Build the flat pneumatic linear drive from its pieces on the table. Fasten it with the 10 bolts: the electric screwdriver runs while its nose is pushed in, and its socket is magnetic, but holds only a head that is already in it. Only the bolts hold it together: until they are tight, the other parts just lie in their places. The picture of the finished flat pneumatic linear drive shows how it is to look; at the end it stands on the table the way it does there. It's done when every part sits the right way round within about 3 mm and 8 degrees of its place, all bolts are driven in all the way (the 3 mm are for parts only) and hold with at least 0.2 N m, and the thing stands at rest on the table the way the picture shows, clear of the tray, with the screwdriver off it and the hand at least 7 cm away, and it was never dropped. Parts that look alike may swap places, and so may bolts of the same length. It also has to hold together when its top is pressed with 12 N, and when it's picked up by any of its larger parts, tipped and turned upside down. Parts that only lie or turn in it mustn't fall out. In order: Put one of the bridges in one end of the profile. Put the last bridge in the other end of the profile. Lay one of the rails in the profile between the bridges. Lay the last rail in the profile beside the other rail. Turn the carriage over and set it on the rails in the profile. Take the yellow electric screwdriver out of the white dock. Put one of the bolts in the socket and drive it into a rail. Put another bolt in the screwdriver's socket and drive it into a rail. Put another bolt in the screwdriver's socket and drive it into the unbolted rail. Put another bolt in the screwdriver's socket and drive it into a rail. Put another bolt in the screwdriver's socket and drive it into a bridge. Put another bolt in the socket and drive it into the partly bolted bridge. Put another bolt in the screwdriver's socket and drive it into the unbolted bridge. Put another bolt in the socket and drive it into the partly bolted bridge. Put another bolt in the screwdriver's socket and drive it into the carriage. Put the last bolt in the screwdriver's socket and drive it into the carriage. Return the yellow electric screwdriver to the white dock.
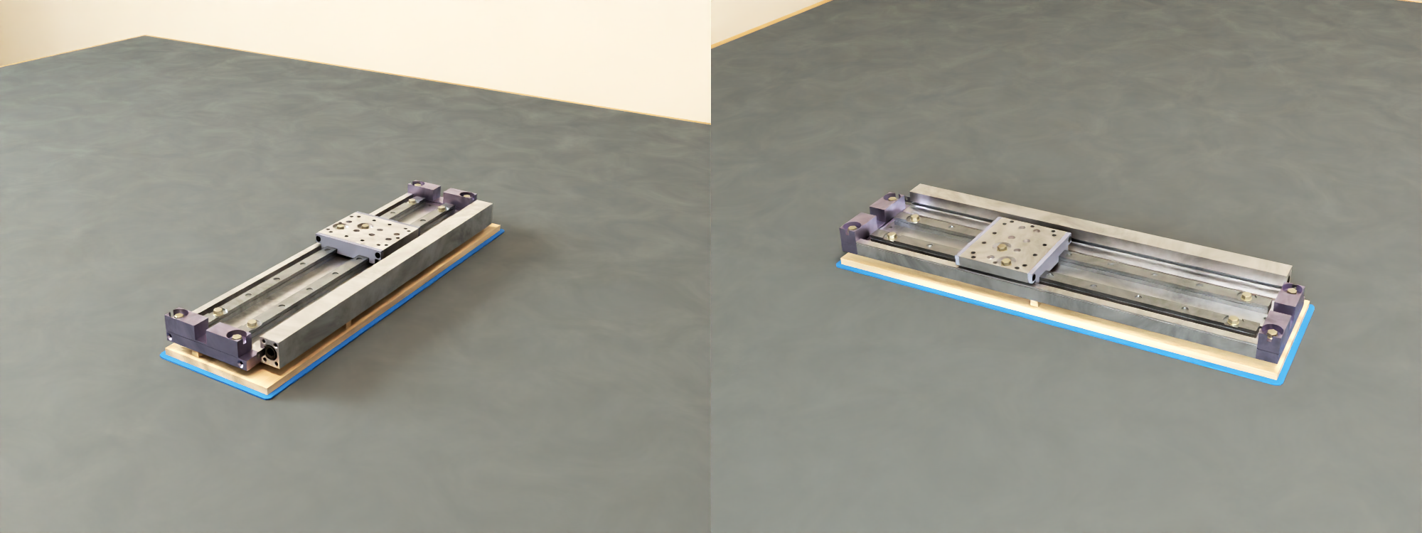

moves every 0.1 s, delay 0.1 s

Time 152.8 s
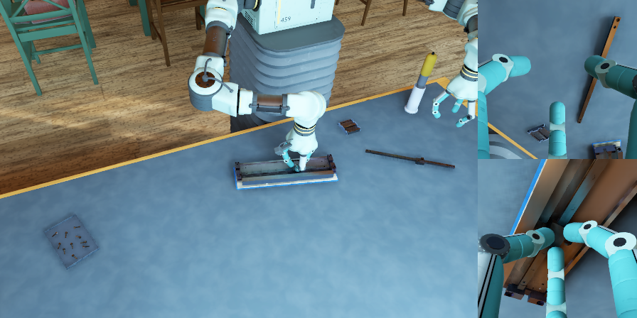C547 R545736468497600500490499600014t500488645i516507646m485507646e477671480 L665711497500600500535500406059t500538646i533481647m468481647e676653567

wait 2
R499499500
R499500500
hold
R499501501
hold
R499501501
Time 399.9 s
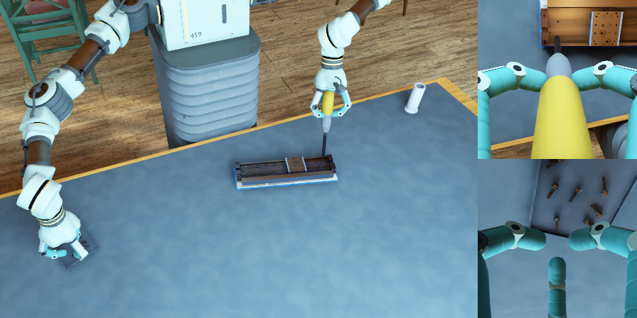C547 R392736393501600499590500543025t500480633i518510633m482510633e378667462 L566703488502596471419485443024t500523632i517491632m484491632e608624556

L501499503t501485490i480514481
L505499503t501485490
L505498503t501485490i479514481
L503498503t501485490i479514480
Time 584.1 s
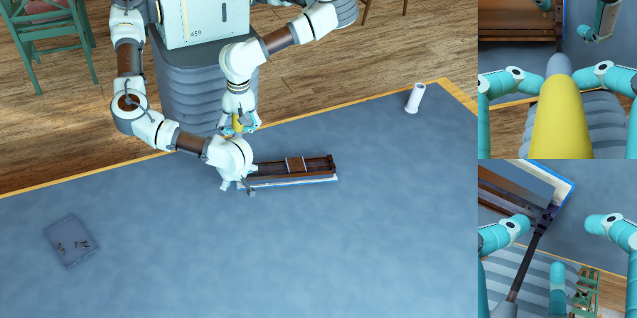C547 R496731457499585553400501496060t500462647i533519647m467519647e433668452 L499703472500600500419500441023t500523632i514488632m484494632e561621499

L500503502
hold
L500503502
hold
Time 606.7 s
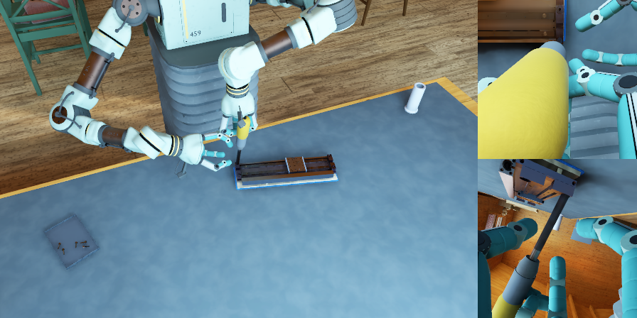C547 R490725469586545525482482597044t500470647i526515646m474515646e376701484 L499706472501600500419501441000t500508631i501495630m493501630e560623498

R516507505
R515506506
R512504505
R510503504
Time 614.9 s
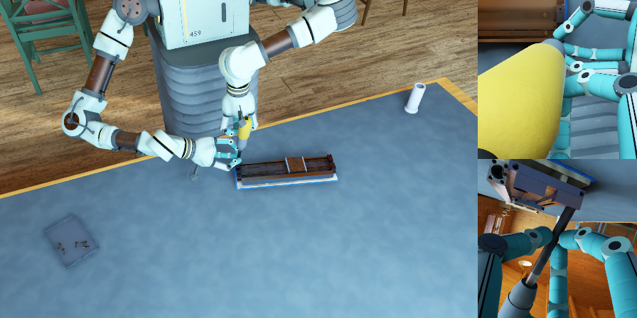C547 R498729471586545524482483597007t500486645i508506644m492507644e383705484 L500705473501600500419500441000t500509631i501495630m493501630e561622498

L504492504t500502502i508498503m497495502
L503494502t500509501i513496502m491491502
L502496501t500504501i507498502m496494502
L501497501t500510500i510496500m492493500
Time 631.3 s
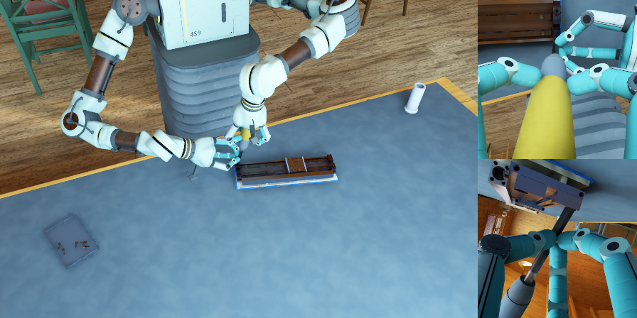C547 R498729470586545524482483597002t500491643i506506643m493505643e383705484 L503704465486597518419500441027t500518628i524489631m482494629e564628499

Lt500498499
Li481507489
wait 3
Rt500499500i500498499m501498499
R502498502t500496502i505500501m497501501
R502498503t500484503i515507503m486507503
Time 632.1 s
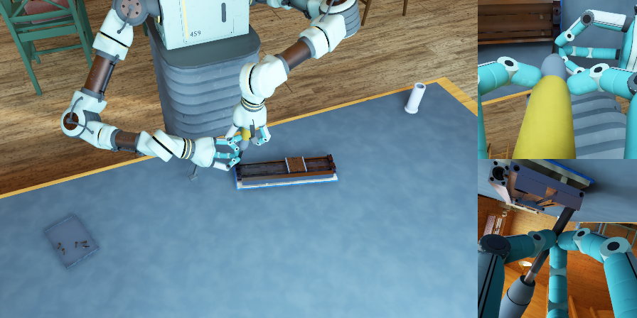C547 R498729470586545524482483597002t500490643i507506643m493505643e383705484 L503704465486597518419500441027t500519628i524489632m482493629e564628499

R501498504t500488503i511505503m490505503
R499498503t500487502i512507502m487507502
R496496501t500497501i504502501m495502501
R492494500t500493500i508504500m491505500 Li480506489
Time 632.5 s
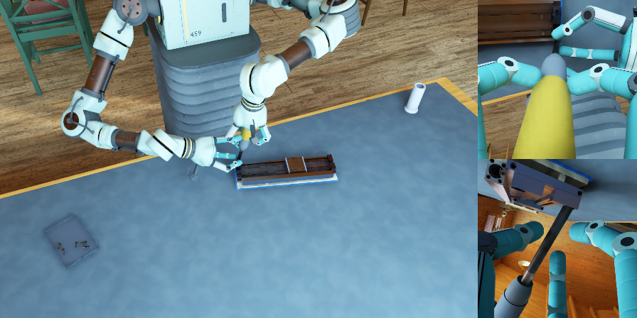C547 R498729471586545524482483597032t500474647i520512646m480512646e383705484 L503704465486597518419499441027t500519628i524490632m482493629e564628499

R489492499t500499500i503501500m497501500
R484491498t500494500i506503500m494503500
R481489496t500498500i503502500m498501500
R482489497t500496500i504502500m497502500
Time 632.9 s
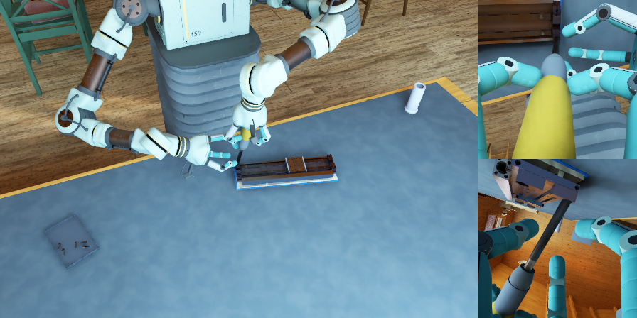C547 R493727470586545524482483597044t500470647i526515646m474515647e379703484 L503704465486597518419499441027t500519628i524489632m482493629e564628499

R486491497
R492494499
hold
hold
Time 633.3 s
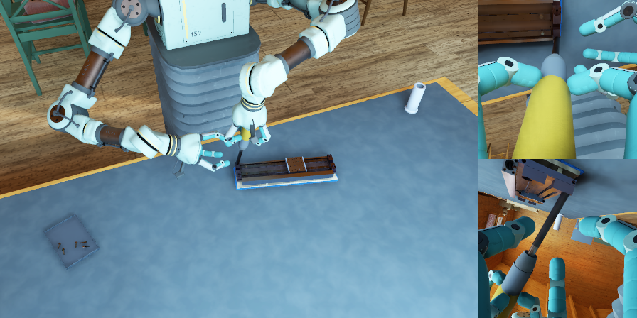C547 R488724469586545524482483597049t500467647i529516646m472516647e374700485 L503704465486597518419500441027t500519628i524489632m482493629e564628499

hold
Li480506488
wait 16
Lm517502489
hold
hold
Lm517502490
hold
hold
hold
hold
hold
hold
L500498503
L499498505498500499500
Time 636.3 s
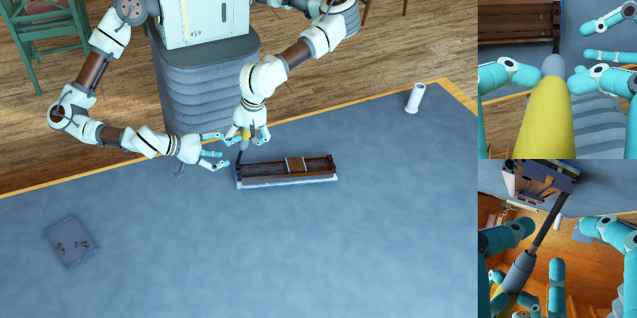C547 R488724469586545524482483597049t500467647i529516646m472516647e374700485 L503704465486597518419500441027t500519628i524489632m482494629e564628499

L498498506497500498500
L497498507496500497500
L496498508495500496500
L496498509495500496500
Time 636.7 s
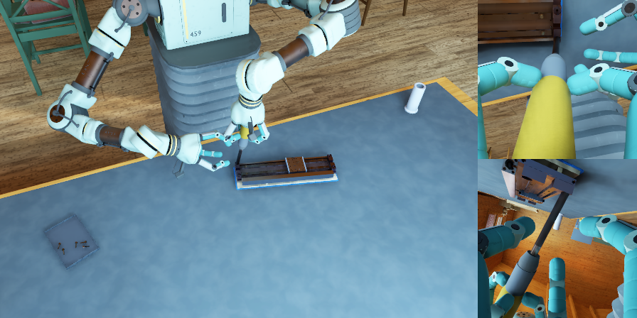C547 R488724469586545524482483597049t500467647i529516646m472516647e374700485 L503704467489598514419499441026t500519628i524489631m482494629e564627499

L496498508495500496500
L496498508496500497500
L496499508496500497500
L496499509495499497500
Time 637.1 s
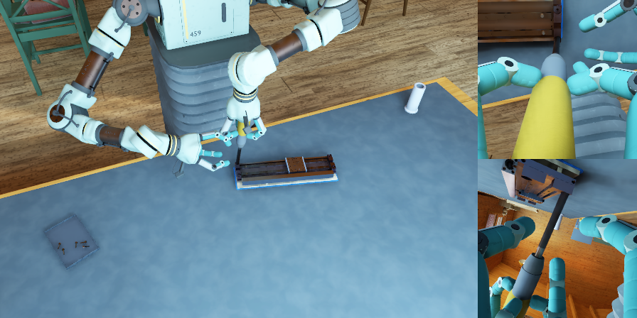C547 R488724469586545524482483597049t500467647i529516646m472516647e374700485 L501703469494599508419500441026t500519628i524489631m482493629e563625499

L496500509495500496500
L496499508495500497500
L497500507496500497500
L497500506497500498500t500498500
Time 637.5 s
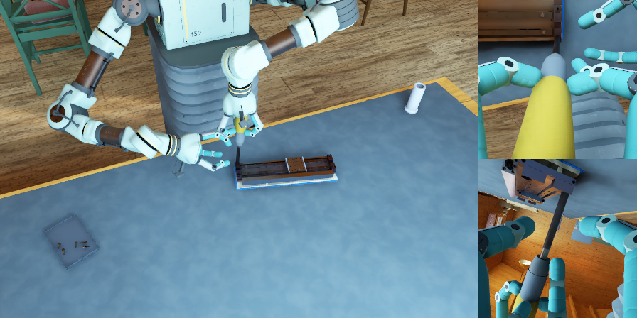C547 R488724469586545524482483597049t500467647i529516646m472516647e374700485 L499703471498600502419499441026t500519628i524489631m482494628e561622499

hold
hold
Lt500498499
hold
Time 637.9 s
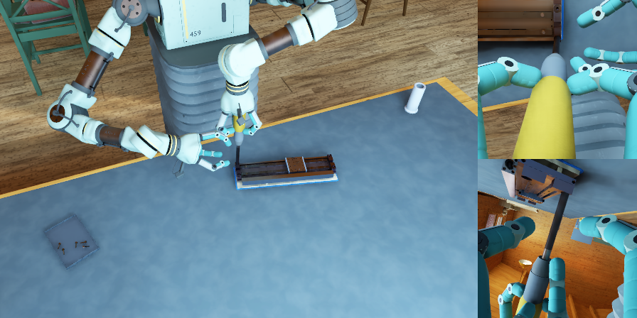C547 R488724469586545524482483597049t500467647i529516646m472516647e374700485 L499704472499600500419500441026t500519629i524489631m482494628e560622499

hold
hold
hold
hold
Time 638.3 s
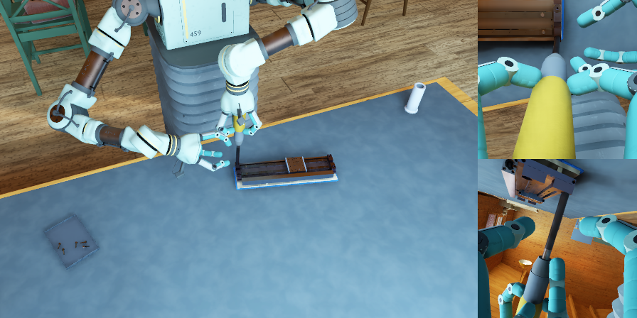C547 R488724469586545524482483597049t500467647i529516646m472516647e374700485 L499704472500600500419500441026t500519628i524489631m482494628e560622499

hold
Le501507499
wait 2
Lm517501491
hold
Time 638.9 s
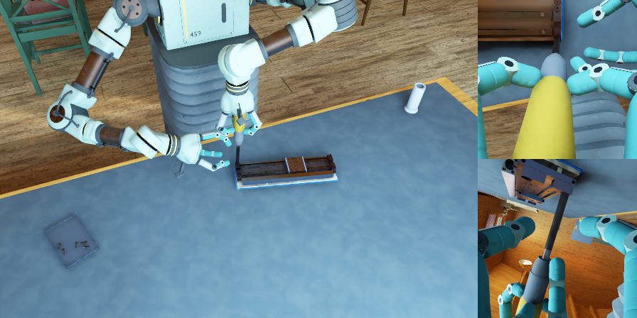C547 R488724469586545524482483597049t500467647i529516646m472516647e374700484 L499704472500600500419500441026t500519628i524489631m482494628e561623498

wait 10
Li479505489
hold
hold
hold
hold
hold
hold
hold
hold
hold
L501499502
L501499502500500501500
L501498502500500503500
L500498502500500504500
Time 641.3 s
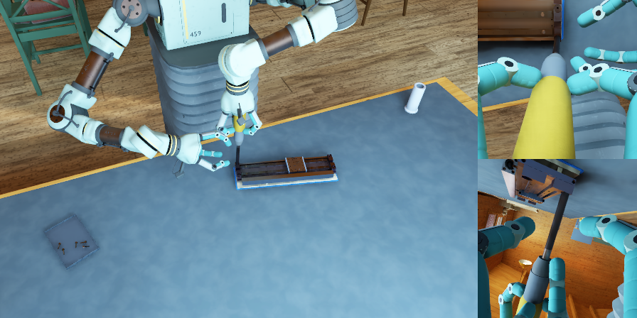C547 R488724469586545524482483597049t500467647i529516646m472516647e374700484 L499704472499600500419500441026t500519628i523489631m482494628e561623499

L500498502501500504500
L500498501501500504500
L500498501501500504500i480506489
L500498501500500504500
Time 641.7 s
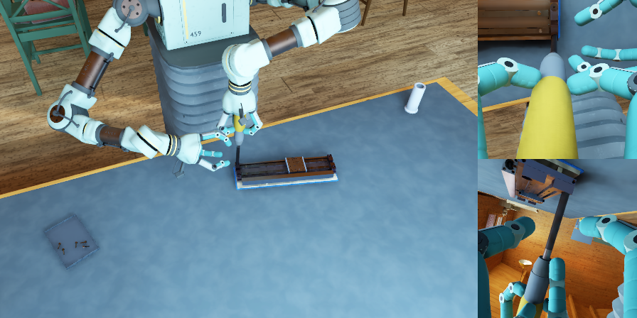C547 R488724469586545524482483597049t500467647i529516646m472516647e374700484 L499703472495600501419496441026t500519629i523489631m482493629e563624499

L500498502500500503500t500498498m518501489
L501498502500500503500
hold
hold
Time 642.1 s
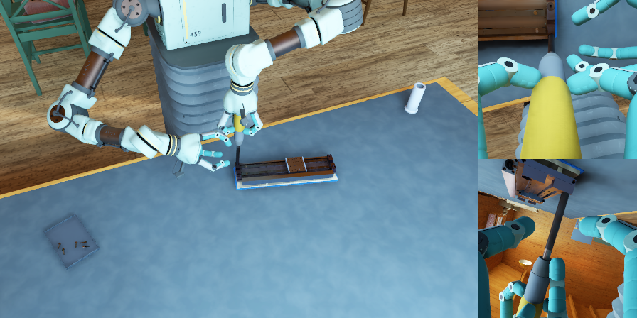C547 R488724469586545524482483597049t500467647i529516646m472516647e374700484 L499703472492600501419494441027t500519629i523489631m482493629e565625500

hold
hold
hold
hold
hold
hold
Li481506490
hold
hold
hold
hold
hold
hold
hold
hold
hold
Lt500497498i481506491m518501488
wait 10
Lm519501488
hold
hold
hold
L500499502
L500500502
L500501502
Li482506492
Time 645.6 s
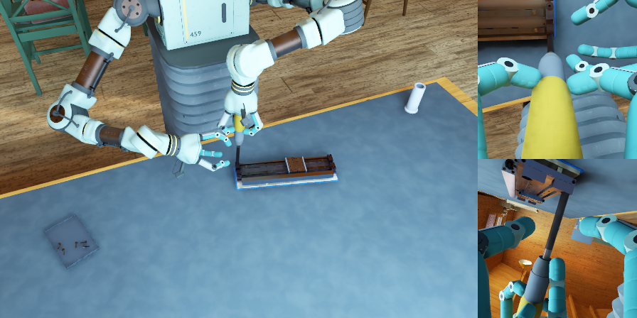C547 R488724469586545524482483597049t500467647i529516646m472516647e374700485 L499703472491600501419493441026t500519629i523489631m482493629e566626500

hold
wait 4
Lm518502487
hold
hold
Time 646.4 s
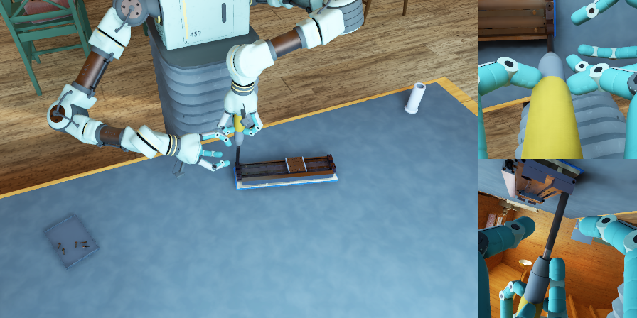C547 R488724469586545524482483597049t500467647i529516646m472516647e374700484 L499703472491600501419493441026t500519629i523489631m482493629e566626500

Lt500498498i486505494m513504491
Lt500499500i495502499m505501498
Lt500501500i500500501m500499500
Lt500502500i501499500m499498500
Lt500502500i501499500
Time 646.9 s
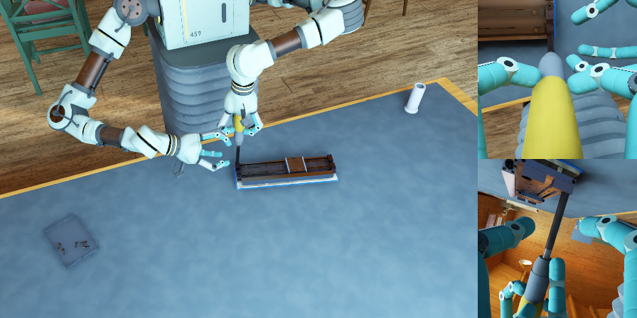C547 R488724469586545524482483597049t500467647i529516646m472516647e374700484 L499703473491600501419493441028t500519629i524489631m481494629e566626500

L501501501
Lt500501500
hold
L501501501500499499500
L501501501500499497500
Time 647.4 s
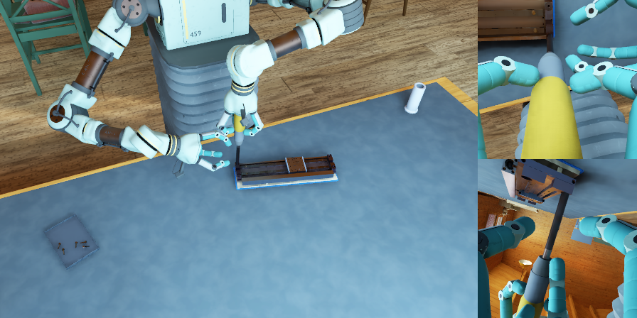C547 R488724469586545524482483597049t500467647i529516646m472516647e374700484 L499704472490600501419493441032t500522629i526488631m480492629e566626500

L500501501500500496500i499500499
L500501501500500496500m500499500
L500501501500500496500
L501501501500500496500m501499499
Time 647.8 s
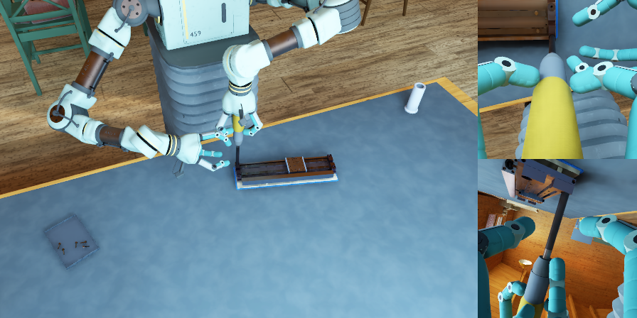C547 R488724469586545524482483597049t500467647i529516646m472516647e374700484 L498704472494600501419496441032t500522629i525488631m480492629e564625499

L501501501499500496500
L501500500499500497500i498501500
hold
L501501501500500499500
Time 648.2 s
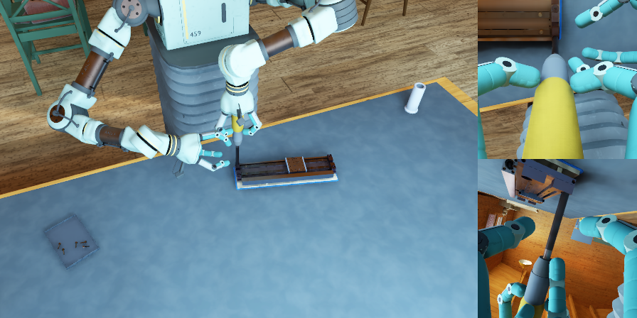C547 R488724469586545524482483597049t500467647i529516646m472516647e374700484 L498704472499600500419499441032t500522629i524489631m479491629e561623498

Lm502500499
hold
Lm503501499
hold
Lt500499499
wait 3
Lm503501499
hold
hold
Li499501500
Lm504501499
hold
hold
Lt500499500
Li498500501
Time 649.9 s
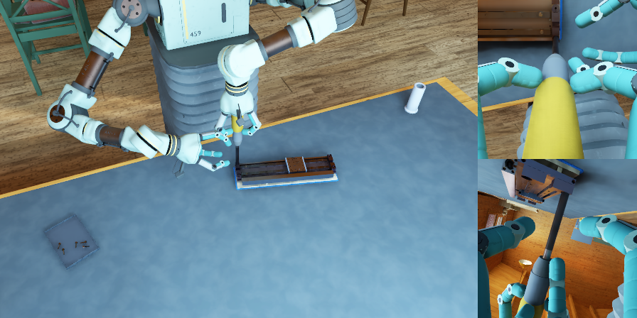C547 R488724469586545524482483597049t500467647i529516646m472516647e374700484 L498704472499600501419500441030t500522629i523490632m480492630e561623498

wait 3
Li499501499
Lm504501498
hold
Li499501499
Lt500499499
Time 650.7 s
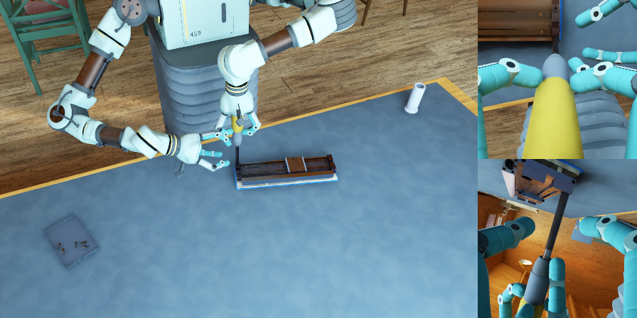C547 R488724469586545524482483597049t500467647i529516646m472516647e374700484 L498704472499600501419500441029t500522629i523490632m480492629e561623498

hold
Li499501498
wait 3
Lt500497501i492501498m507500499
Lt500491498i485506492m514504494
Lt500487494i479510487m519508488
Lm519509487
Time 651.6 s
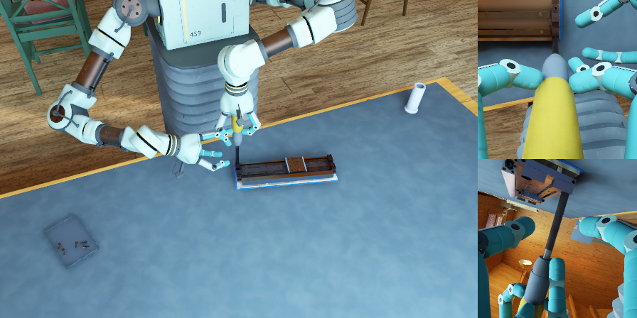C547 R488724469586545524482483597049t500467647i529516646m472516647e374700484 L498704472499600501419499441027t500520630i521490631m481492630e561623498

L502500501i481510487
Lt500489494
hold
hold
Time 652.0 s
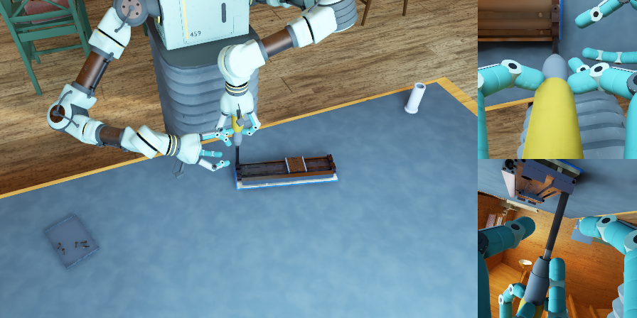C547 R488724469586545524482483597049t500467647i529516646m472516647e374700484 L498704472499600501419499441026t500519630i520490631m481492630e561623498

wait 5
Lt500489493
hold
Lm519508488
hold
hold
hold
Li482510488
hold
hold
Lt500488493
hold
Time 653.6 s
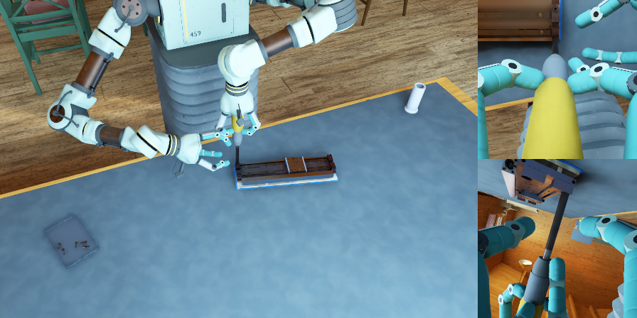C547 R488724469586545524482483597049t500467647i529516646m472516647e374700484 L498704472499600501419499441026t500519630i521490631m481492630e561623498

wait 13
Lm518509488
hold
Lt500488492i482509488
L501501501
L501503501
L501504501
L502504501
hold
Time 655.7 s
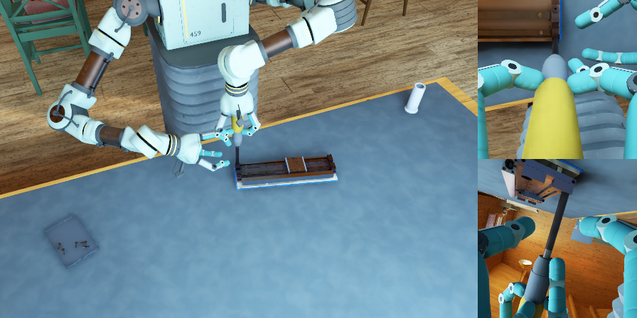C547 R488724469586545524482483597049t500467647i529516646m472516647e374700484 L498704472499600501419499441026t500519629i519488631m480494630e561624498

L502504502i485514488m521503488
L501504502i489520488m521496489
L501504502i490521488m522495489
L502504500
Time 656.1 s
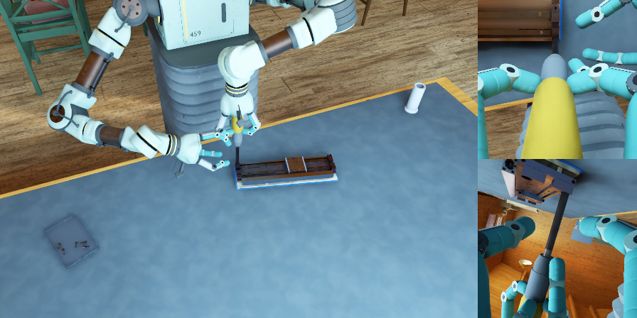C547 R488724469586545524482483597049t500467647i529516646m472516647e374700484 L498705472499600501419499441025t500518630i519486631m481498630e561624498

R501499500 L502505500
Li484517487m520498489
hold
hold
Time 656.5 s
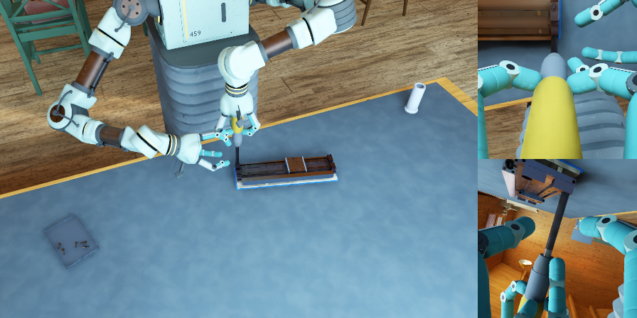C547 R488724469586545524482483597049t500467647i529516646m472516647e375700484 L498705472498600501419499441025t500518630i520488632m482497630e561624498

Lm520498488
Li484517486
Li484518486m521497488
L503505500
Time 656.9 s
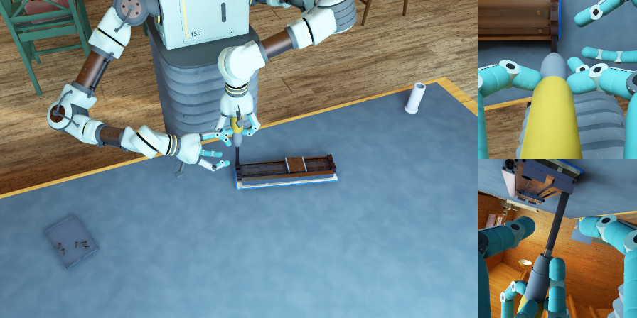C547 R488724469586545524482483597049t500467647i529516646m472516647e375700484 L498705472498600502419500441025t500518630i521488631m482496630e561624498

hold
hold
hold
hold
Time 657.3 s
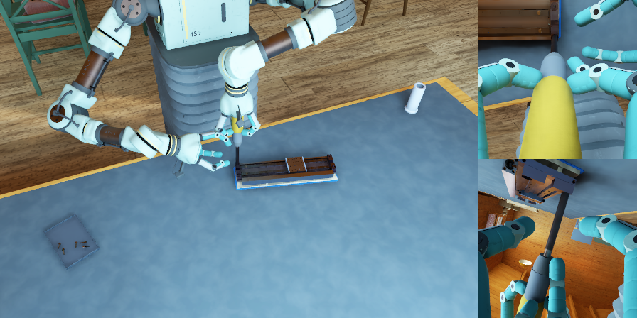C547 R488724469586545524482483597049t500467647i529516646m472516647e375700484 L498705472498600502419500441025t500518630i522489632m483495630e561624498

Lm520498488
Lt500488491
Li483518486m520497488
hold
hold
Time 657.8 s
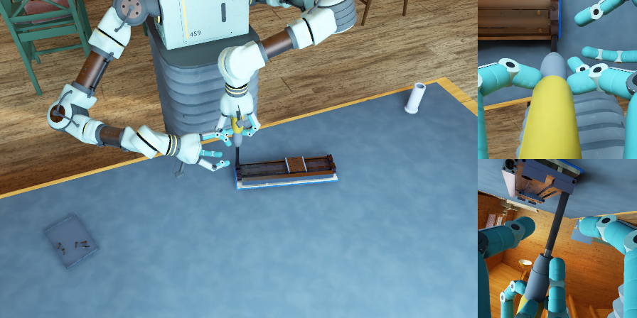C547 R488724469586545524482483597049t500467647i529516646m472516647e375700484 L498705472498600502419500441025t500518630i522489632m483494630e561624498

Li483517487m520498489
Li482516486
Li481514486
Lm518501489
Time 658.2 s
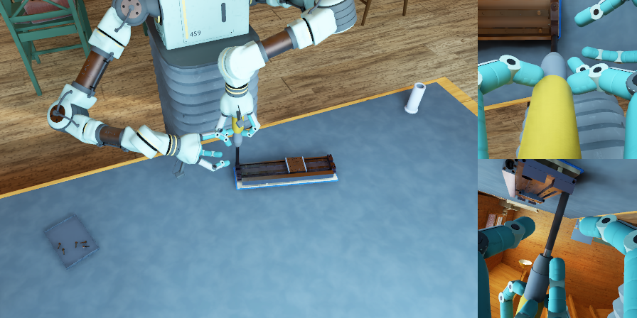C547 R488724469586545524482483597049t500467647i529516646m472516647e375700484 L498705472498600502419500441025t500518630i524492631m485492630e561624498

hold
hold
hold
Li480513486
